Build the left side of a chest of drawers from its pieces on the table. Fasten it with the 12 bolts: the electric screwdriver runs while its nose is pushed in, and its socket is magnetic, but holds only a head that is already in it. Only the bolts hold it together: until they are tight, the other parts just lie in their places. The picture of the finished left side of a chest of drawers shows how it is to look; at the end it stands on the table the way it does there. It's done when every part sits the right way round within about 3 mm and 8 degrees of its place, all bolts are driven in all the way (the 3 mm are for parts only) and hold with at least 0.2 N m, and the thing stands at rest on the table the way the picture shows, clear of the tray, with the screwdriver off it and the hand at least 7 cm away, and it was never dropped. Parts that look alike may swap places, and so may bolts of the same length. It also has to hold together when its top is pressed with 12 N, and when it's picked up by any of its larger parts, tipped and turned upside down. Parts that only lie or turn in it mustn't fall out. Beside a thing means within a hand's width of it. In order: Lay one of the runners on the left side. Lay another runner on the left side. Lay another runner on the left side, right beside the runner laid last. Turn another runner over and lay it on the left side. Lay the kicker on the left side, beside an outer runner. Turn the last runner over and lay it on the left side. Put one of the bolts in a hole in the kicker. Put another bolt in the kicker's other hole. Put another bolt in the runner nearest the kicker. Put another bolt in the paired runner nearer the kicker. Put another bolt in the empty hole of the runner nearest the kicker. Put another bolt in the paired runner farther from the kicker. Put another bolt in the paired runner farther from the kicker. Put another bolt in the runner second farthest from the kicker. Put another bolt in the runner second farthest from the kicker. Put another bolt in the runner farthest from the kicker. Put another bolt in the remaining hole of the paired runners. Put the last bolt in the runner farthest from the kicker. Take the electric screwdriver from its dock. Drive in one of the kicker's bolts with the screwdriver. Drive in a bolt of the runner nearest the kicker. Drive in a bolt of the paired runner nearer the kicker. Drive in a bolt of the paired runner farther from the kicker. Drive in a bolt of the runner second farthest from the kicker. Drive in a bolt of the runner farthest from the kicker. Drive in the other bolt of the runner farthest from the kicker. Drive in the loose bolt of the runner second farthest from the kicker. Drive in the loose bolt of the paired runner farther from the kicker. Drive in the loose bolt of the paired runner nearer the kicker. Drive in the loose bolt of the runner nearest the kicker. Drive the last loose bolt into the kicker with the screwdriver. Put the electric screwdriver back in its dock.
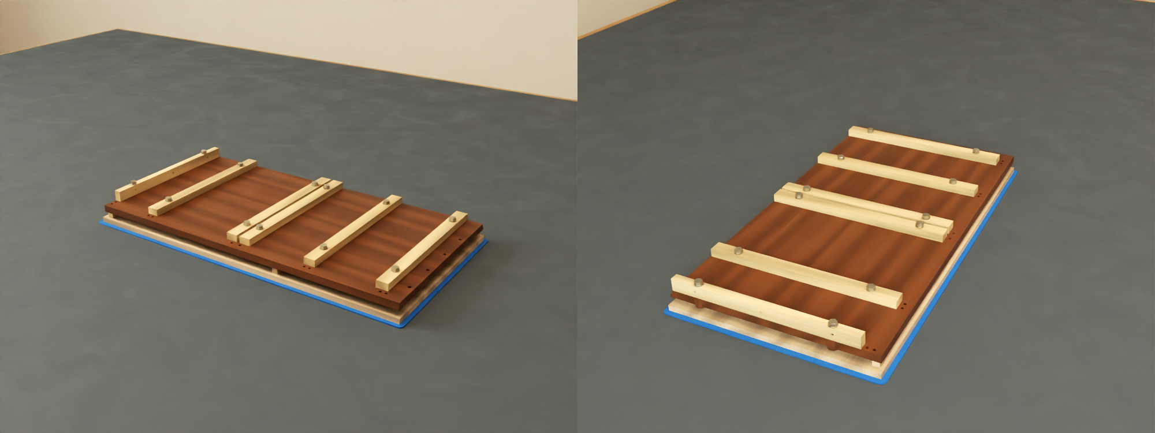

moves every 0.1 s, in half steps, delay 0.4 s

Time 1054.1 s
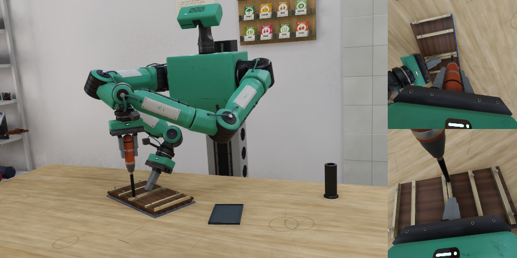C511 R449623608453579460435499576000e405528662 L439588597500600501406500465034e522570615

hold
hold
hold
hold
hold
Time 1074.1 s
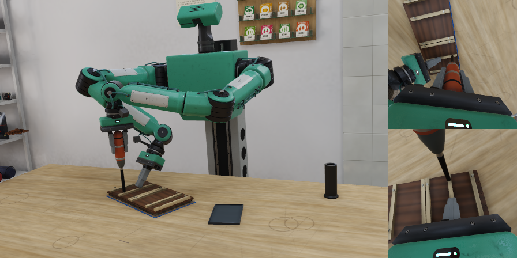C511 R439623620453579460435499576000e395526669 L428586609500600501406500466034e519551611

hold
hold
L503508501
hold
hold
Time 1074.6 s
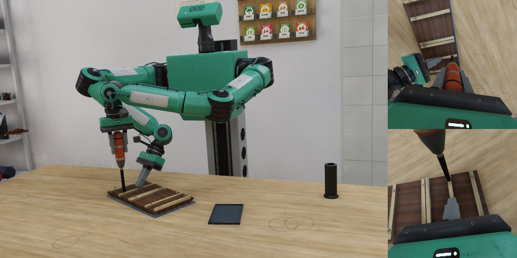C511 R439623620453579460435499576000e395526669 L428587609500600501406500466034e519551611

L500506500
hold
hold
hold
hold
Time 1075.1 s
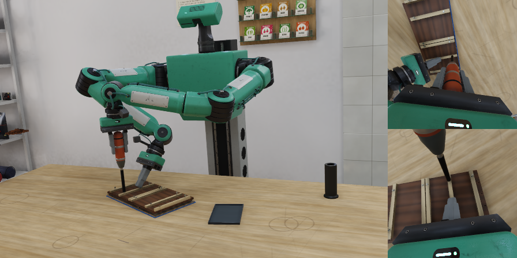C511 R439623620453579460435499576000e395526669 L428587609500600501406500466034e519551611

hold
Le458628569
hold
hold
hold
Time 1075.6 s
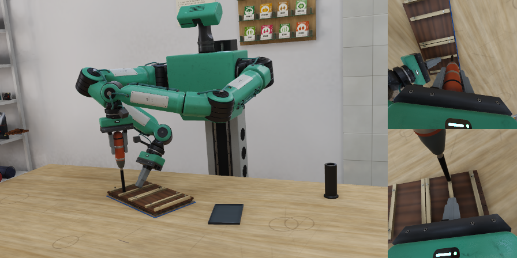C511 R439623620453579460435499576000e395526669 L428587609500600501406500466034e519551611

L503506501
hold
hold
L500506500
hold
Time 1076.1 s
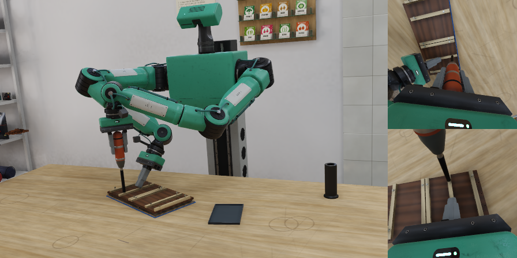C511 R439623620453579460435499576000e395526669 L428587609500600501406500466034e514567619

L501506502
hold
hold
L502506499
hold
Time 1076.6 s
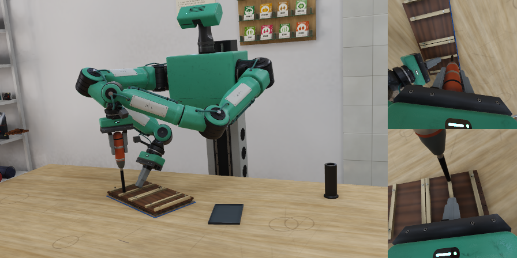C511 R439623620453579460435499576000e395526669 L428587609500600501406500466034e514567619

L501508502
hold
L501506502
hold
hold
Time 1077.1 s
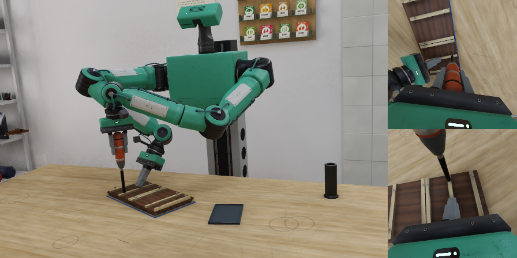C511 R439623620453579460435499576000e395526669 L428587609500600501406500466034e514567619

hold
L502508499
hold
hold
L501506502
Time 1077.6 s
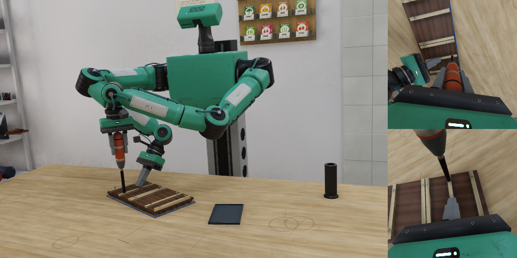C511 R439623620453579460435499576000e395526669 L428588609500600501406500466034e514567619

hold
hold
hold
L500508500
hold
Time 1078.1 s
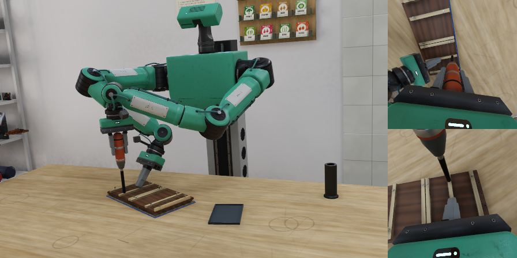C511 R439623620453579460435499576000e395526669 L428588609500600501406500466034e514567619

hold
L503506501
hold
hold
L500508500
